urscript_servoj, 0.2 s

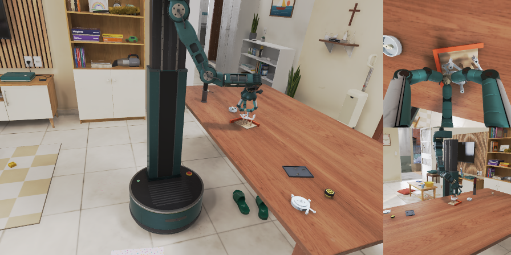R joints -71 24 70 47 -92 95, 127 445 82, -12 3 -99, 93 -35 -12, 20, tips 0 -19 135, 15 9 135, -15 9 135. Torso joints 740. Base. Camera 1340 -361 627, -84 32 -44, 32 94 8
servoj([-1.2435, 0.4259, 1.2181, 0.8218, -1.6032, 1.6600])
rq_move(221)
set_thumb([0.000, -0.019, 0.135])
set_index([0.015, 0.009, 0.135])
set_middle([-0.015, 0.009, 0.135])
set_torso([0.740])
set_base([0.000, 0.000, 0.0000])

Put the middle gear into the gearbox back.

servoj([-1.2299, 0.4231, 1.2080, 0.8406, -1.6115, 1.6249])
rq_move(246)
set_thumb([0.000, -0.015, 0.133])
set_index([0.010, 0.008, 0.132])
set_middle([-0.011, 0.008, 0.133])
set_base([0.000, 0.000, 0.0001])
